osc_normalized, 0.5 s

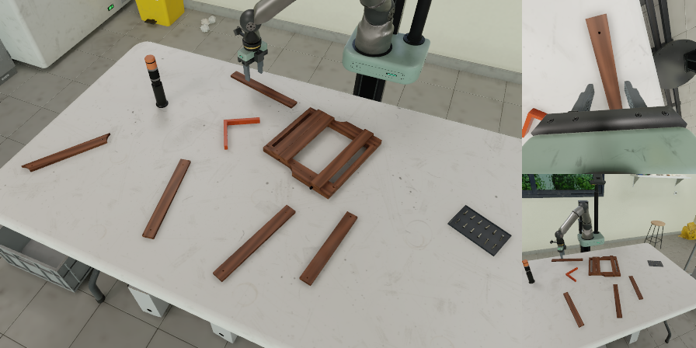R 437 -361 820, 0 1 -100, -93 36 0, 56. Base. Camera 1636 258 1849, -57 -29 -77, -42 91 -3

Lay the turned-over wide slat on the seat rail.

[-0.014, -0.046, -0.069, -0.009, 0.005, 0.163, -0.02, 0.000, 0.000, 0.000]
